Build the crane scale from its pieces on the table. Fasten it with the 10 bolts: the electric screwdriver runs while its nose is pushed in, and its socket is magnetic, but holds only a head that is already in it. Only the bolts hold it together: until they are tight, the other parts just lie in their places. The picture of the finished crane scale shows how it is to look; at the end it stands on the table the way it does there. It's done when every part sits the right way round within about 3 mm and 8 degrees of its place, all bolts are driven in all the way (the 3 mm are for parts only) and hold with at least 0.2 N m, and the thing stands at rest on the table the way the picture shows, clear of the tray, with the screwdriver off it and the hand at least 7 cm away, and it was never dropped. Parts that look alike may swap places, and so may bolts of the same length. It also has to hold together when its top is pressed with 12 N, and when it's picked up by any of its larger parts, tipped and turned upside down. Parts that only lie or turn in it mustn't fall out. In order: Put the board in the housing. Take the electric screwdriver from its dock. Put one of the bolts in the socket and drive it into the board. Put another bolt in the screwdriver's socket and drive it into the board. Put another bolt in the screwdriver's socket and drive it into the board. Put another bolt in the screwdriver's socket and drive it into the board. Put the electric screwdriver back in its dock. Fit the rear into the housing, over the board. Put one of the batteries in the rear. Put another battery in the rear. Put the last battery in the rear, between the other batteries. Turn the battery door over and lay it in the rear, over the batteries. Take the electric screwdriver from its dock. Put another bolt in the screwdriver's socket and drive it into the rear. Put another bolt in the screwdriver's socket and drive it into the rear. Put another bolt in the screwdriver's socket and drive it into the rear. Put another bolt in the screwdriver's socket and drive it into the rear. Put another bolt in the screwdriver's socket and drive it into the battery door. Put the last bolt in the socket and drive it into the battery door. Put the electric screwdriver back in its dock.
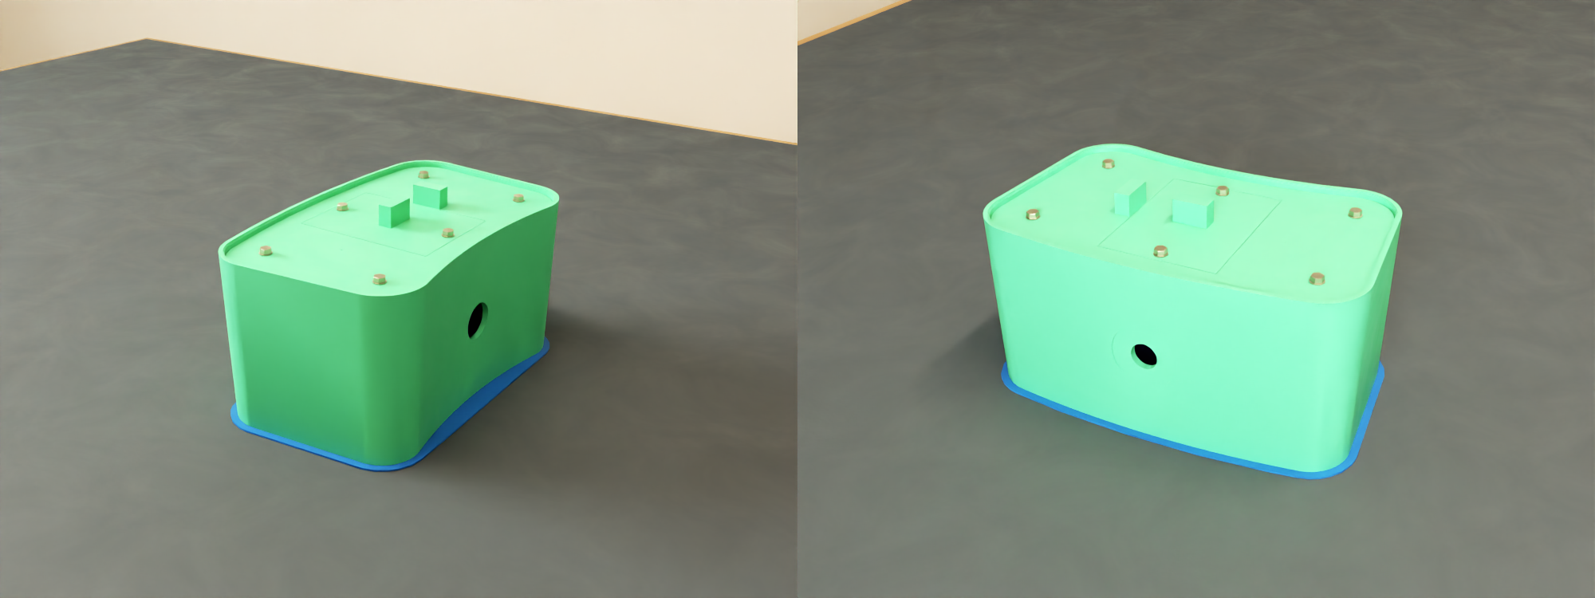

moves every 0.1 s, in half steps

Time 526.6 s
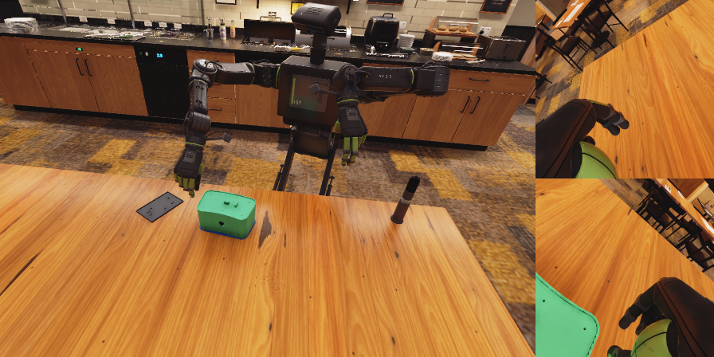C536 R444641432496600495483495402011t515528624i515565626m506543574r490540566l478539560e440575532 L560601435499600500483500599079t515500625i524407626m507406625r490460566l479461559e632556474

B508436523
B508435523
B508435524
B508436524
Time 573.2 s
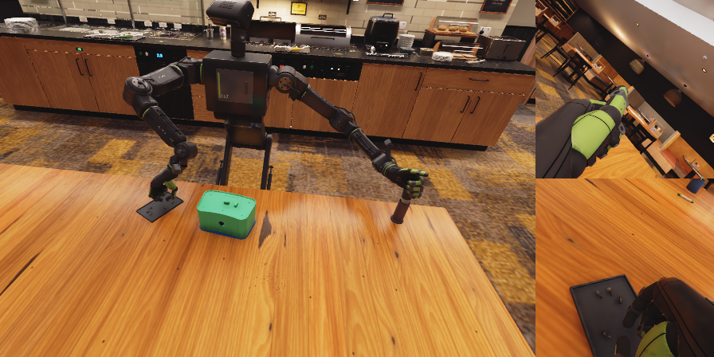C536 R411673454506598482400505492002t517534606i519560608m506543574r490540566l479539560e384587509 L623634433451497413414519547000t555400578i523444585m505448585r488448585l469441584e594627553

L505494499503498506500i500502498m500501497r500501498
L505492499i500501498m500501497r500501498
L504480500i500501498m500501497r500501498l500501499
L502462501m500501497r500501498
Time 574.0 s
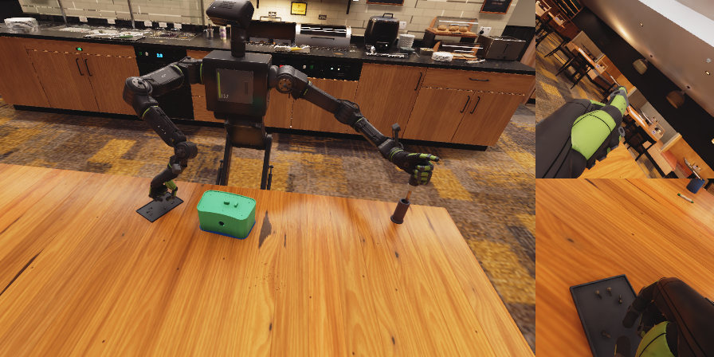C536 R411673454506598481400505492002t517534606i519560608m506543574r490540566l479539560e384587509 L625615433452497412413516547000t554400578i522446584m505451583r488451583l469443583e598618555

L497424501r500501498l501501499
L496436500i500501497m500501497r500501498
L495456501r500501498
Li500501497m500501497l500501499
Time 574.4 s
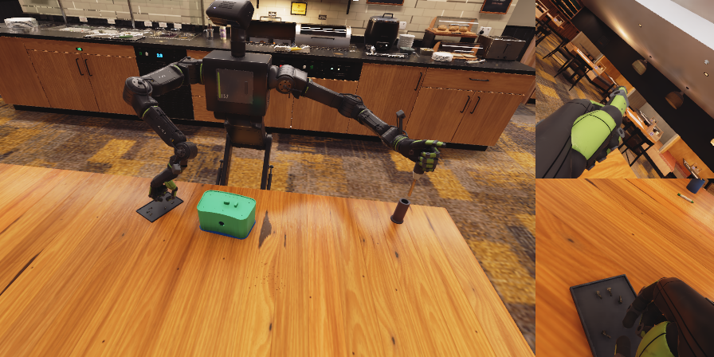C536 R411673454506598482400505492002t517534606i519560608m506543574r490540566l479539560e384587509 L625604432452497412413516547000t554400578i522447583m505452582r488452582l470443582e601611557

L498494503r500501498
Li500501497m500501497
Lr500501498l500501499
Li500501497m500501497
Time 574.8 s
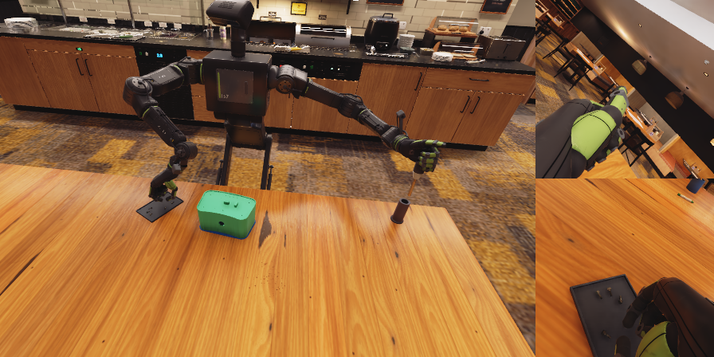C536 R411673454506598482400505492002t517534606i519560608m506543574r490540566l479539560e384587509 L625604432452497412413516547000t554400578i522449583m505453582r488453582l470444582e601611557

Lm500501496r500501498
L498496503501500498500i500501497l500501499
Lr500501497
Li500501497m500501496
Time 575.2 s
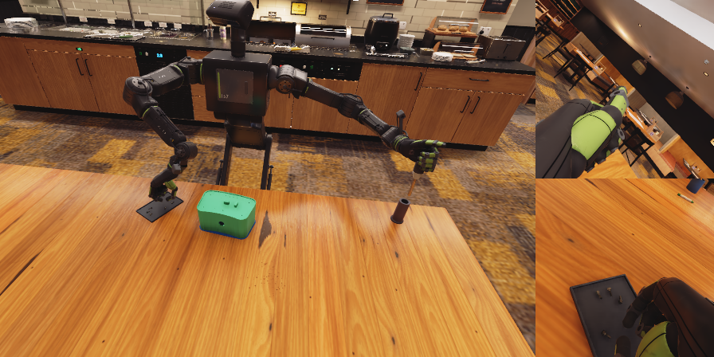C536 R411673454506598482400505492002t517534606i519560608m506543574r490540566l479539560e384587509 L625605432452497412413517547000t554400578i522450582m505454581r488454581l470445581e601611557

L496494502l500501499
Li500501497r500501497
Li500501497
Ll500501499
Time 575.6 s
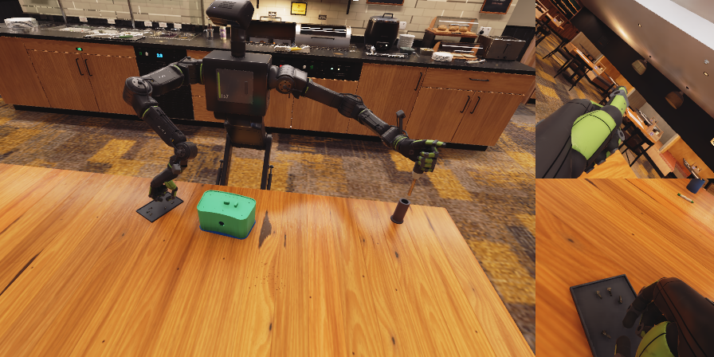C536 R411673454506598482400505492002t517534606i519560608m506543574r490540566l479539560e384587509 L625604432452497412413517547000t554400578i522450582m505455580r488455580l470446581e601611557

Li500501497r500501497
Lm500500496
hold
Li500501497m500500496r500501497
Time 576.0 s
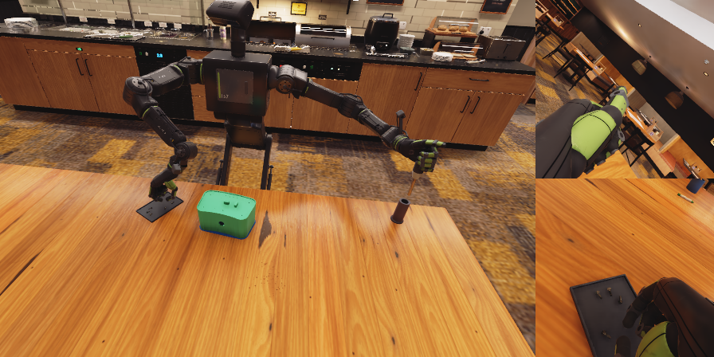C536 R411673454506598482400505492002t517534606i519560608m506543574r490540566l479539560e384587509 L625604432452497412413517547000t554400578i522451581m505455580r488456580l470446581e601611557

hold
Lm500500496l500501499
Li500501497m500500496
Lr500501497
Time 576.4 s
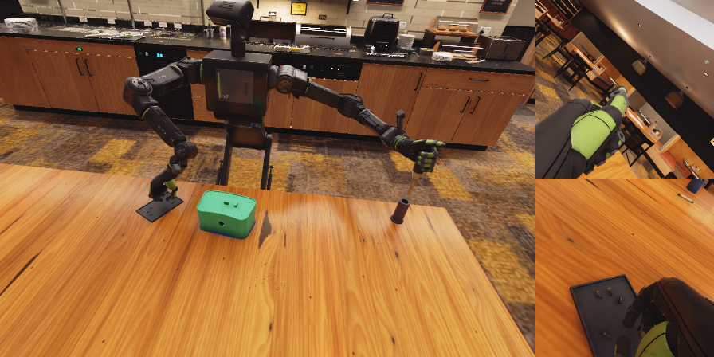C536 R411673454506598482400505492002t517534606i519560608m506543574r490540566l479539560e384587509 L625604432452497412413517547000t554400578i522452581m505456580r488457579l470447581e601611557

Lm500500496
Li500501496
Lm500500496l501501499
Lr500501497
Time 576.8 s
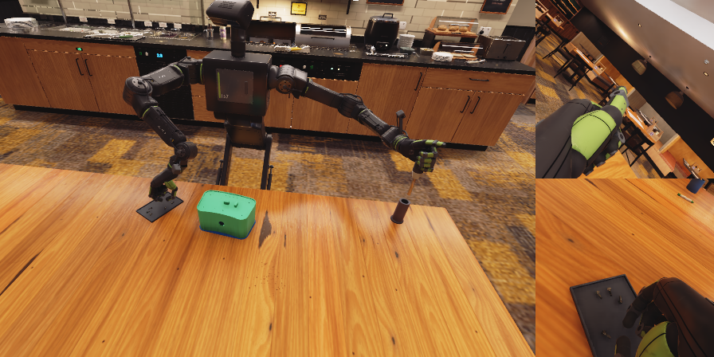C536 R411673454506598482400505492002t517534606i519560608m506543574r490540566l479539560e384587509 L625604432452497412413517547000t554400578i522453580m505457579r488458579l470448580e601611557

Lm500500496
Ll500501499
Lm500500496r500500497
Li500501496
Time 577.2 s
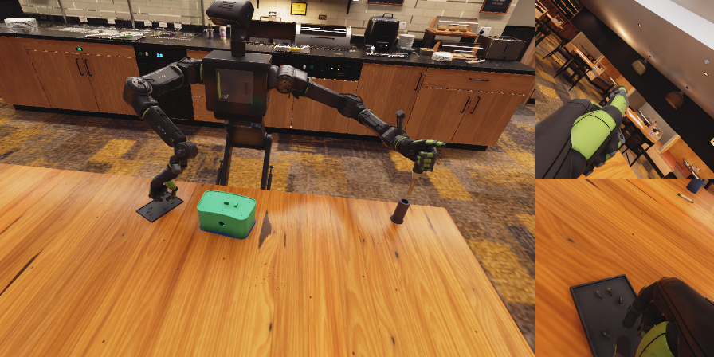C536 R411673454506598482400505492002t517534606i519560608m506543574r490540566l479539560e384587509 L625604432452497412413517547000t554400578i522453580m505457579r488458578l471448580e601611557

Lm500500495l500501499
hold
Lr500500497
Ll500501499
hold
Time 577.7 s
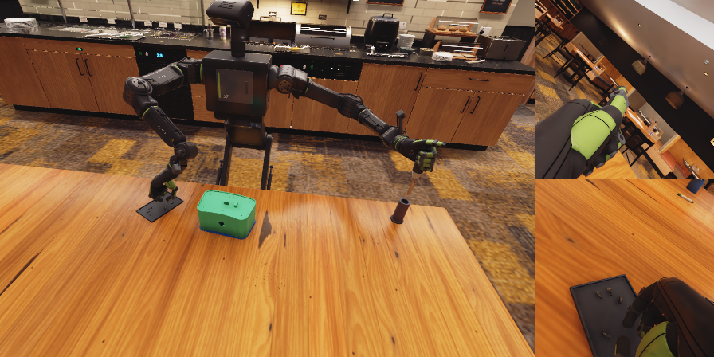C536 R411673454506598482400505492002t517534606i519560608m506543574r490540566l479539560e384587509 L625604432452497412413517547000t554400578i522454580m505458578r489459578l471449580e601611557

Lr500500497
hold
Lm500500495
hold
Lr500500497
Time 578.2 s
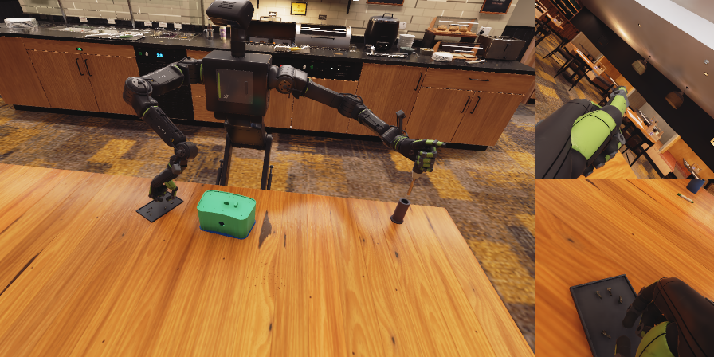C536 R411673454506598482400505492002t517534606i519560608m506543574r490540566l479539560e384587509 L625604432452497412413517547000t554400578i522455580m505459578r489459578l471449580e601611557

hold
hold
Li500500496r500500496
hold
Ll500501499
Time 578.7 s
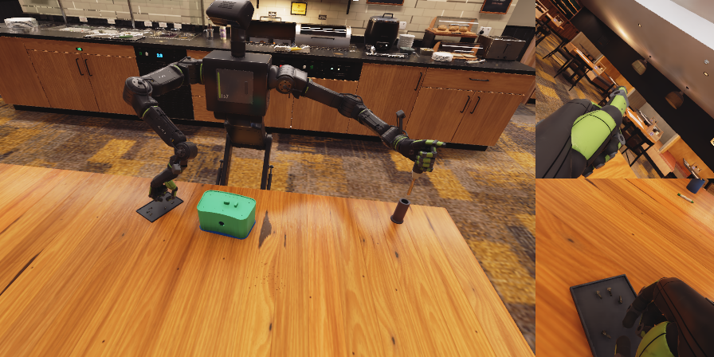C536 R411673454506598482400505492002t517534606i519560608m506543574r490540566l479539560e384587509 L625604432452497412413517547000t554400578i522455579m505459578r489460577l471450580e601611557

Li500500496
Lr500500496
hold
Li500500496
hold
